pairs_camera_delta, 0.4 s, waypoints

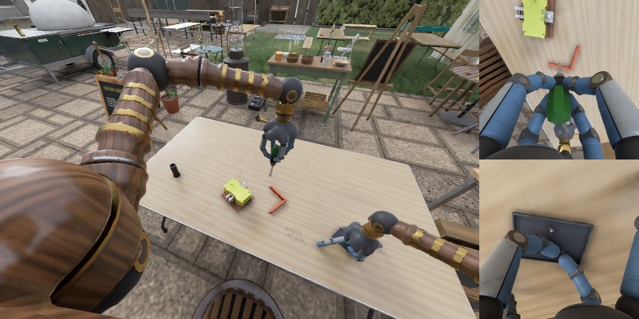R 533 427 796, 0 70 72, -1 72 -69, 6, tips 0 -13 163, 146 0 158, 0 13 163, -146 0 158. L 156 -20 718, -1 71 71, -11 -71 70, 25, tips 0 22 178, 22 0 179, 0 -23 178, -22 0 178. Base. Head 23 46. Camera 1636, 0 -69 -72

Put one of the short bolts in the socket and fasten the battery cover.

R: position x=+0 y=+0 z=-1 rotation rx=+0.2 ry=+0.2 rz=+0.3 grip=-6 thumb thumb_x=+0 thumb_y=+5 thumb_z=+0 index index_x=+0 index_y=+0 index_z=+0 middle middle_x=+0 middle_y=-5 middle_z=+0 ring ring_x=+0 ring_y=+0 ring_z=+0 | L: position x=+1 y=-1 z=-1 rotation rx=+0.0 ry=-0.1 rz=-0.2 grip=-15 thumb thumb_x=+2 thumb_y=-26 thumb_z=-16 index index_x=-39 index_y=+2 index_z=-28 middle middle_x=-1 middle_y=+38 middle_z=-27 ring ring_x=+38 ring_y=-2 ring_z=-27 | base forward=+0 left=+0 turn_left=-0.1 | head pan=-0.1 tilt=+0.0
